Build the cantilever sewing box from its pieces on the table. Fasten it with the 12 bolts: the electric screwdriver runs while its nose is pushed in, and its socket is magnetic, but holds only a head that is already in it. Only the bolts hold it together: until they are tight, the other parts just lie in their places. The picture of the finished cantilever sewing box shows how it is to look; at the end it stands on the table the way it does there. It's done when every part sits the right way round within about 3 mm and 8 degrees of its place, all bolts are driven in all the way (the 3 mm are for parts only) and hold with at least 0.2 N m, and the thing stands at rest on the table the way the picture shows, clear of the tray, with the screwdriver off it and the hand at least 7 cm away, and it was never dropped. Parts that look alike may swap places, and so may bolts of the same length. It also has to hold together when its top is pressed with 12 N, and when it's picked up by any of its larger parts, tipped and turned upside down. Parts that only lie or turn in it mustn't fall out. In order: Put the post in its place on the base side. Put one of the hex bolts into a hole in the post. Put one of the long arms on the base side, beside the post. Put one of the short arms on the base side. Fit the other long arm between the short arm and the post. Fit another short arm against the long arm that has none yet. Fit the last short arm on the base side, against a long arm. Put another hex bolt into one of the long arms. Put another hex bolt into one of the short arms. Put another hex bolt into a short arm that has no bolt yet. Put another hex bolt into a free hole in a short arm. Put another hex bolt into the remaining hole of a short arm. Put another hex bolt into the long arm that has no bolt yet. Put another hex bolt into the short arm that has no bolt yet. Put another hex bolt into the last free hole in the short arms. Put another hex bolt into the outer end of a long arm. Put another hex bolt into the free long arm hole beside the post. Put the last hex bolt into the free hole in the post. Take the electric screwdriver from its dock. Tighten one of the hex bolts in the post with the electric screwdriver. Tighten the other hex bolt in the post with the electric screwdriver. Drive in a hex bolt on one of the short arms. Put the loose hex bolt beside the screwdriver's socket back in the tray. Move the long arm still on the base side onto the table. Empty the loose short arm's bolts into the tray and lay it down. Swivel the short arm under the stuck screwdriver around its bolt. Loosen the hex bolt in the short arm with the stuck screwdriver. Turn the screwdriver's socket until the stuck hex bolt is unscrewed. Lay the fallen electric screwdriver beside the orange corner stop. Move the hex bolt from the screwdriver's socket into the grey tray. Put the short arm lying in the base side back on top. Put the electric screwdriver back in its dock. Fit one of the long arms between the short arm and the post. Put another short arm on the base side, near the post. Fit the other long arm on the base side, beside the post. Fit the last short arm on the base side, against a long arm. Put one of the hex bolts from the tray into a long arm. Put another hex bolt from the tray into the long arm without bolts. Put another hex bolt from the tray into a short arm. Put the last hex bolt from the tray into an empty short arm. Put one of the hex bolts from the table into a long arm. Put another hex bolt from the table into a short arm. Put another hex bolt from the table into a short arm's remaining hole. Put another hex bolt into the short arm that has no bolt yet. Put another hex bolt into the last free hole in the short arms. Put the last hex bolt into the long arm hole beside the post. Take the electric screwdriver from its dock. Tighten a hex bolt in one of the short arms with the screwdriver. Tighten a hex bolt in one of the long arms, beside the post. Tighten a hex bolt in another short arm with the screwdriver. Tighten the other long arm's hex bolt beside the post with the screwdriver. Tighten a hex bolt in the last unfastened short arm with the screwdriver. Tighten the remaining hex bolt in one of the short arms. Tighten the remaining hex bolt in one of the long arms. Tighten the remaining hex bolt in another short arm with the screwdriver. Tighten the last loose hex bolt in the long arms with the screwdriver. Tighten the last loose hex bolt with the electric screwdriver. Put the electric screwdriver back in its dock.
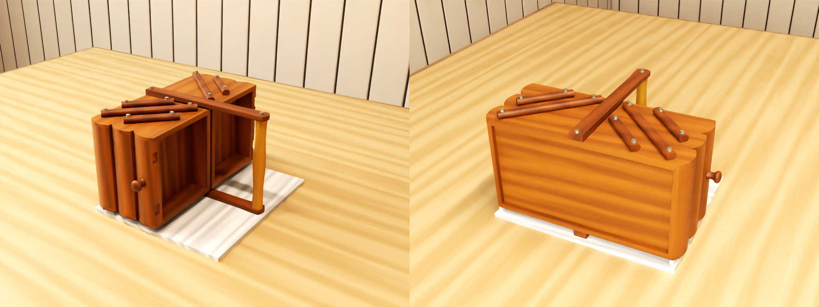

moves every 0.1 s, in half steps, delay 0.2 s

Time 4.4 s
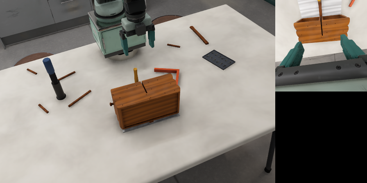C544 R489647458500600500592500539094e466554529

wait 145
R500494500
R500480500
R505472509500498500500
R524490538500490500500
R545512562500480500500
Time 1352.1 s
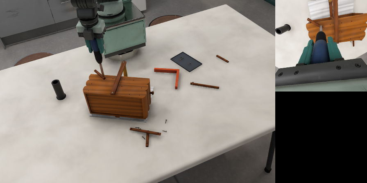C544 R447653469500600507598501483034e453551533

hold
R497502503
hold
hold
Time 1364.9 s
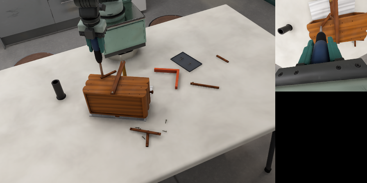C544 R447653470496600507598505483034e454550534

R496500498
hold
hold
hold
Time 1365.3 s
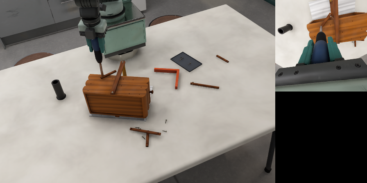C544 R447653470496600506598505483034e454550535

hold
R496504498
R497502497
hold
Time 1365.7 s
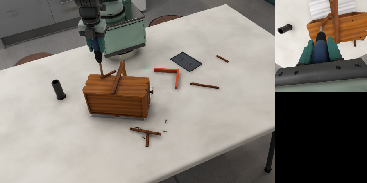C544 R447653470496600506598505482034e454550534

hold
hold
hold
hold
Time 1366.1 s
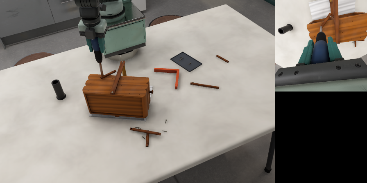C544 R447653470496600507598505483034e454550534

hold
hold
hold
hold
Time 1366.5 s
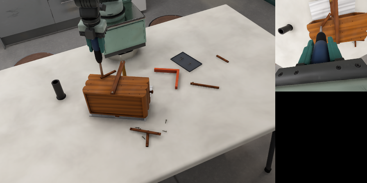C544 R447653470496600507598505483034e454550534

hold
hold
R497500500
R496500501497500506500
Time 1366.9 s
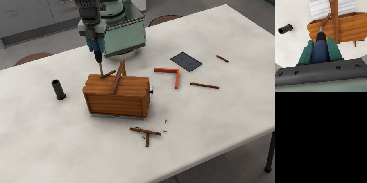C544 R447653470496600507598505483034e454550534

R496500501498500507500
hold
R496502501500500508500
hold
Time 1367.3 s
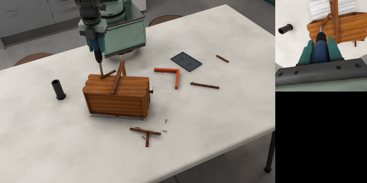C544 R447653470495600506598506483034e454550535

hold
R496500501500500508500
hold
hold
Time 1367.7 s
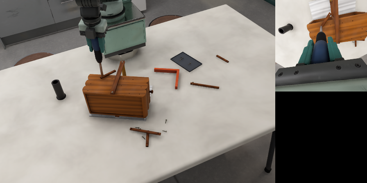C544 R447653470495600506598506483034e454550535

hold
hold
hold
hold
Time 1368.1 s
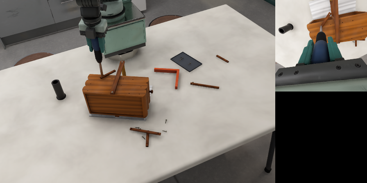C544 R447653470494600506598507482034e454550535

hold
hold
hold
hold
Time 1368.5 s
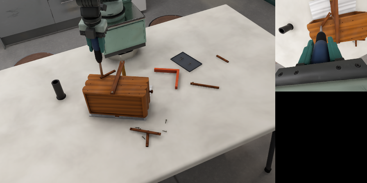C544 R447653470494600506598507482034e454550535

hold
hold
hold
R496504501
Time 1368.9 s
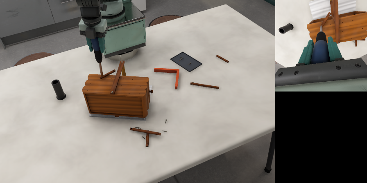C544 R447653470494600506598507482034e454550535

R496502501
R494500503
hold
hold
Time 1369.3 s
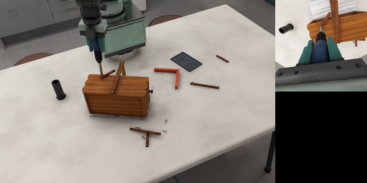C544 R447653470494600506598507482034e454550535

R497502503501498510500
hold
R496502504500500508500
hold
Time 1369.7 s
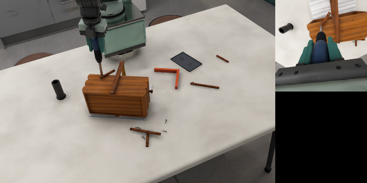C544 R447653470494600505598507483034e454550536

hold
R496502501
hold
hold
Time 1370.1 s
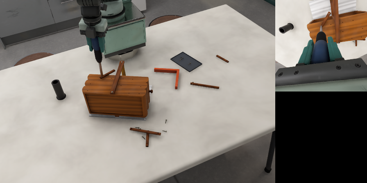C544 R447653470494600505598507483034e454550536

hold
hold
hold
hold
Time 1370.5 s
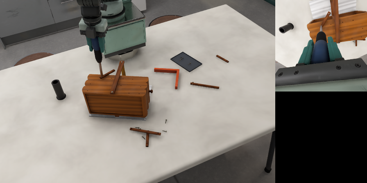C544 R447653470494600505598507483034e454550536

hold
hold
hold
hold
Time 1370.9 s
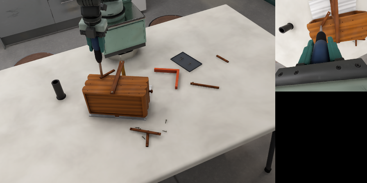C544 R447653470494600505598507483034e454550536

hold
R494504503
R496502501
hold
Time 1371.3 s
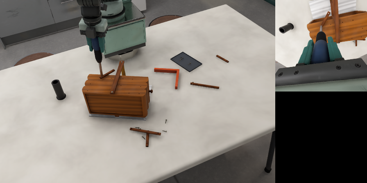C544 R447653470494600505598507483034e454550536

hold
hold
hold
hold
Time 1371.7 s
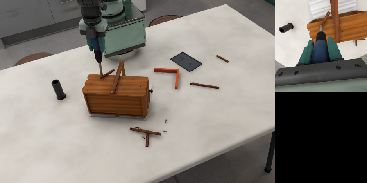C544 R447653470494600505598507483034e454550536

hold
hold
R494504503
R496502504
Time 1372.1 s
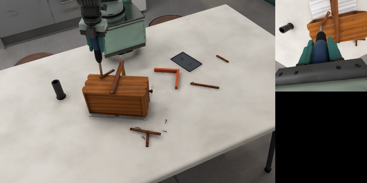C544 R447653470493600505598507483034e454550536

hold
R496502501
hold
R496504501
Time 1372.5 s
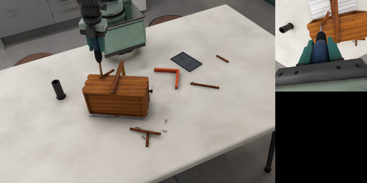C544 R447653470494600505598507483034e454550536

hold
hold
hold
hold
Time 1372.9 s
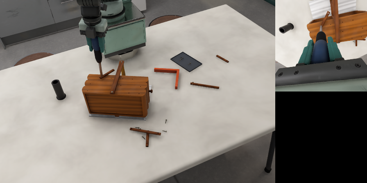C544 R447653470493600505598507483034e454550536

hold
R497502503
R497502503501500504500
R498502504
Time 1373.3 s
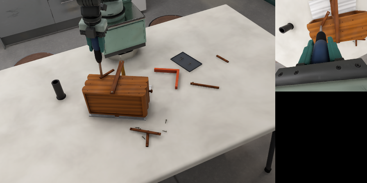C544 R447653470493600505598508483034e454550536

hold
R498502504500500506500
R498502504
R498504504498498507500
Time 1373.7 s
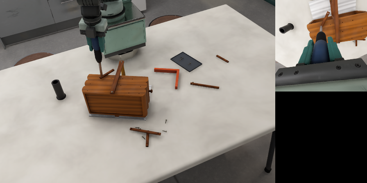C544 R447653471494600505598507482034e454550536

hold
R498502504497500506500
hold
hold
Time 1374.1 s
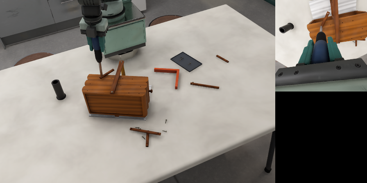C544 R447653471493600504598507483034e454549537

hold
hold
hold
hold
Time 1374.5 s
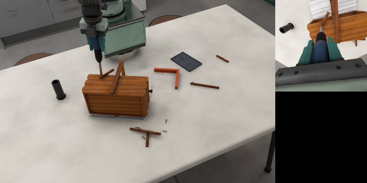C544 R447653471493600504598507483034e454549537

hold
hold
hold
hold
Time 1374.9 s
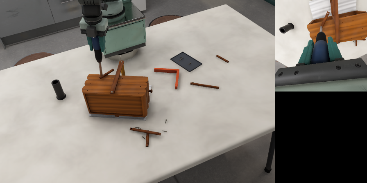C544 R447653471493600504598507483034e454549537

hold
R499504501
R500502503
hold
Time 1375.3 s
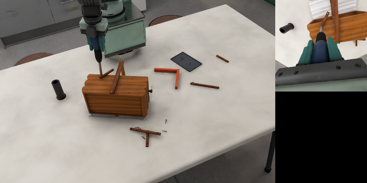C544 R447653471493600504598508483034e454549537

hold
R499504501
R500502500
hold
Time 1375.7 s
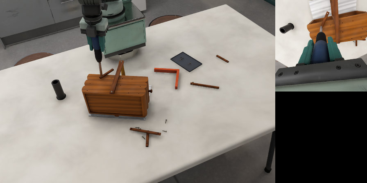C544 R447653472493600504598508483034e454549537

hold
hold
hold
hold
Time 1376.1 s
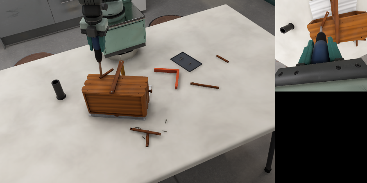C544 R447653472492600504598508482034e455549537

hold
hold
hold
hold
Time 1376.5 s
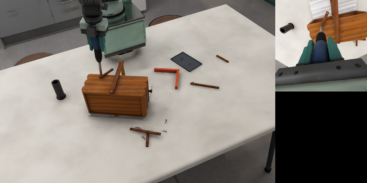C544 R447653472492600504598508483034e455549537

hold
hold
hold
hold
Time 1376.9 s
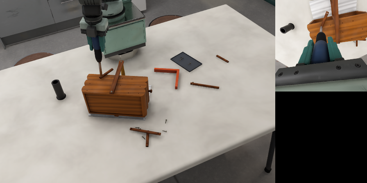C544 R447653472492600504598508483034e455549537

hold
hold
hold
hold
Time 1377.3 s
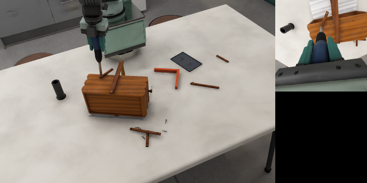C544 R447653472492600504598509483034e455549537

hold
hold
hold
hold
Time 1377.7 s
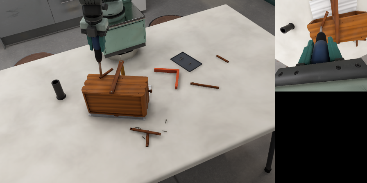C544 R447653472492600504598509483034e455549538

R497502500497500503500
R496502498494500503500
R494502500
hold
